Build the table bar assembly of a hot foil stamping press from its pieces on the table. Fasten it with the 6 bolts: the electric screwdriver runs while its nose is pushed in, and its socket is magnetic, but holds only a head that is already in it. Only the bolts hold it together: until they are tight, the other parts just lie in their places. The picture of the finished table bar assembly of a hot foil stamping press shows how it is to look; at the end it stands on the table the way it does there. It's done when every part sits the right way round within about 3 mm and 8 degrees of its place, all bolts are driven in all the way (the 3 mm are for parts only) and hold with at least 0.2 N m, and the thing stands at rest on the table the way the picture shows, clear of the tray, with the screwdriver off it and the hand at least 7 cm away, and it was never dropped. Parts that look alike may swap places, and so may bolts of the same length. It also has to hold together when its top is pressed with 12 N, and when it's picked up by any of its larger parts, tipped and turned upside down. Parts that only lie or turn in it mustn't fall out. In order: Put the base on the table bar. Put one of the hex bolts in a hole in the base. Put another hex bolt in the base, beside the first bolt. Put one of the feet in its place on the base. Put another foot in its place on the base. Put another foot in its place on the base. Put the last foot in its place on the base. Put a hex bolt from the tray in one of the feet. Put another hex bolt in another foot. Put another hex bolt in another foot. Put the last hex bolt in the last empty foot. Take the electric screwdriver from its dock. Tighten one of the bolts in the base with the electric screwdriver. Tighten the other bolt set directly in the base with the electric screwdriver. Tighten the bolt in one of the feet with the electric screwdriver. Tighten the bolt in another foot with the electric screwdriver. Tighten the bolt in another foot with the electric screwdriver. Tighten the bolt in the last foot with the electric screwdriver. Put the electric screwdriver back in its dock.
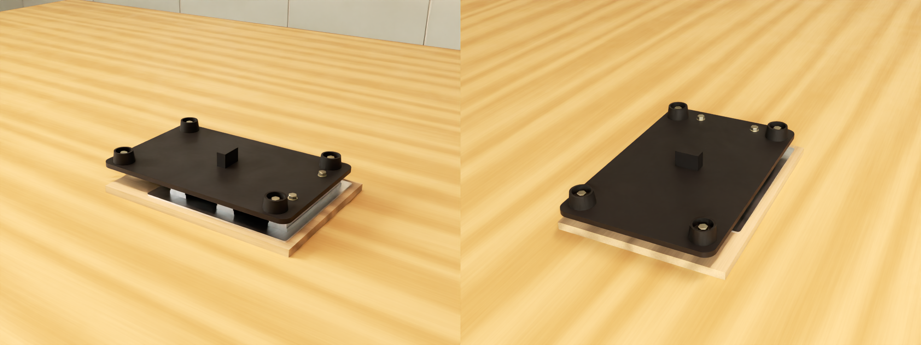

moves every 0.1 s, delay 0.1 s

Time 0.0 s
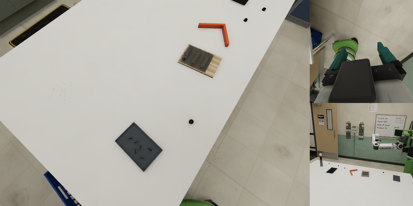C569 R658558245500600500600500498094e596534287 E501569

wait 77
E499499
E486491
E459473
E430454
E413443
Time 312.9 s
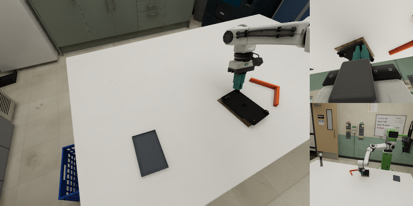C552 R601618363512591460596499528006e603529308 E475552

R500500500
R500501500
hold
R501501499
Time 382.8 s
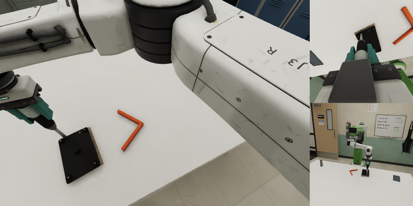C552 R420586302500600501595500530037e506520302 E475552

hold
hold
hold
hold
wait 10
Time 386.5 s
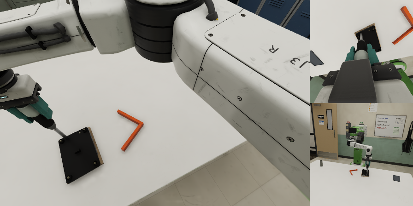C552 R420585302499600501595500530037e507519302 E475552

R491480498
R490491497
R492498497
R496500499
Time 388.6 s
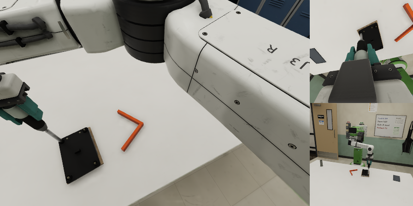C552 R417582299500600501595500530037e503518299 E475552

R500500500
hold
R500501500
R500502500
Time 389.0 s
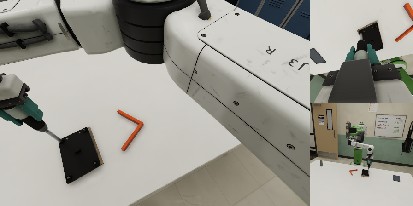C552 R417582299500600501595500530037e503518299 E475552

hold
R499503499
R499504499
R500505499
R501505500
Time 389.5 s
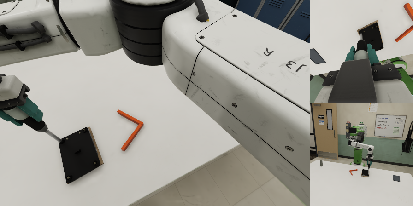C552 R416583299500600501595500530037e503518299 E475552

R501506500
hold
R500505499
hold
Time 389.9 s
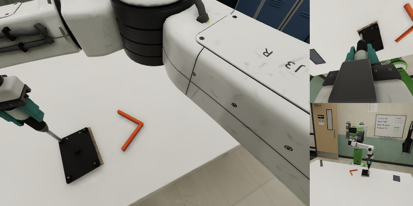C552 R416583299500600501595500530037e503519299 E475552

hold
hold
R500505499
hold
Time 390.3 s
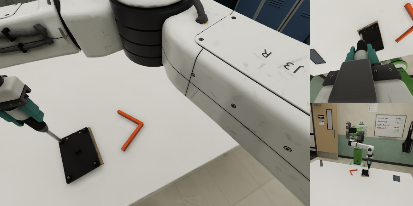C552 R416584299500600501595500530037e503519299 E475552

R501504500
hold
hold
R500504500
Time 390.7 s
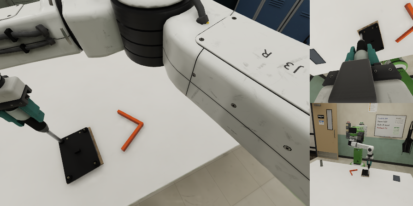C552 R416584299499600501595500530037e503519299 E475552

hold
hold
R501504499e500499499
hold
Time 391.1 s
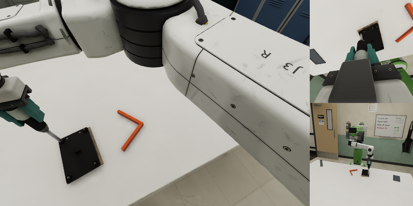C552 R416584299500600500595500530037e503519299 E475552

R501504499
R500499500
hold
hold
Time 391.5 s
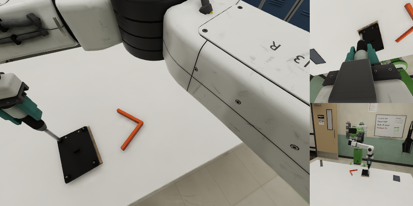C552 R416581299500600501595500530037e503516299 E475552

hold
hold
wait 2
R501503499
R501504499
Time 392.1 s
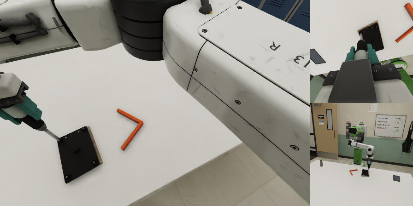C552 R416581299500600501595500530037e503516299 E475552

R501505500
hold
hold
hold
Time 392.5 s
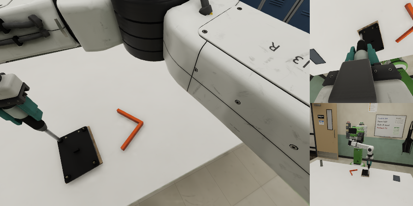C552 R416582299499600501595500530037e503517299 E475552

hold
hold
hold
hold
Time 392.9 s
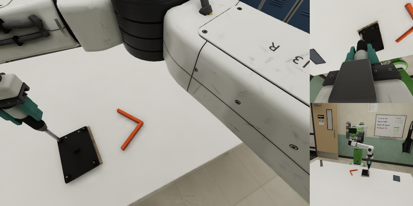C552 R416582299499600501595500530037e503517299 E475552

hold
hold
R500503500
hold
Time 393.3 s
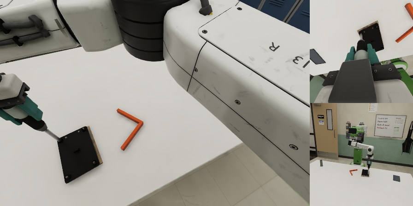C552 R416582299499600501595500530037e503517299 E475552

hold
hold
R500504499
hold
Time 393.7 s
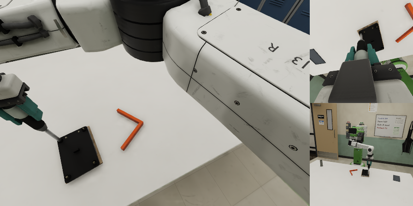C552 R416582299500600500595500530037e503517299 E475552

R501504500
hold
hold
hold
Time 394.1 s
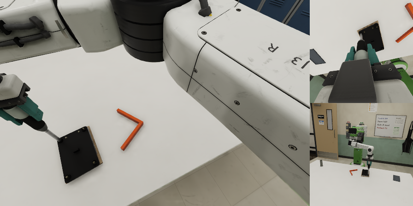C552 R416582299499600500595500530037e503517299 E475552

hold
hold
hold
hold
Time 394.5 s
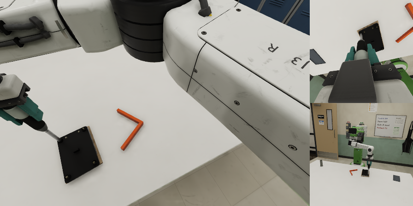C552 R416582299499600501595500530037e503517299 E475552

hold
hold
hold
hold
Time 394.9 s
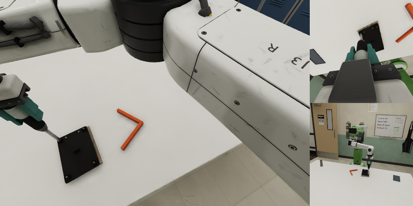C552 R416582299499600501595500530037e503517299 E475552

hold
hold
hold
hold
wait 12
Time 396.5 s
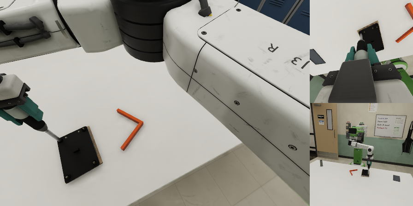C552 R416582299499600501595500530037e503517299 E475552

hold
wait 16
R500501500
R501492499
R503483494
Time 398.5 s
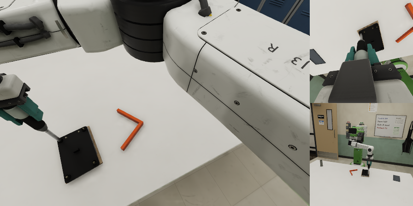C552 R416582299499600500595500530037e503517299 E475552

R512483481
R521488468e516485509
R526493461
R526495460
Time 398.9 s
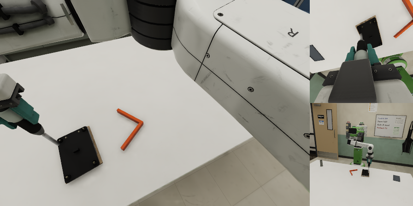C552 R421577292499600501595500530037e507512301 E475552

R525498462e512491505
R522500466
R517502474
R512503482
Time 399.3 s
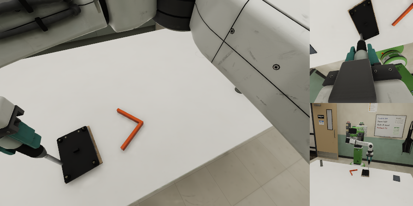C552 R431576276499600501595500530037e513508304 E475552

R506502491
R502500497
hold
hold
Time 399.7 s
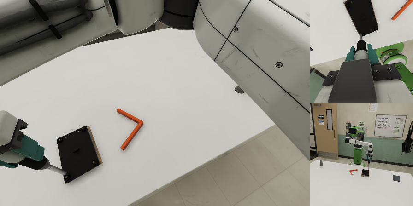C552 R434577271499600501595500530037e514508304 E475552

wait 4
R500499499
R501500497
R502501496
R502501495
R501501495e498497499
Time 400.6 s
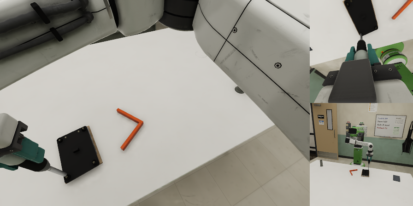C552 R435578270499600501595500530037e514509304 E475552

R501501497
R501501499
R501502500
R500501500
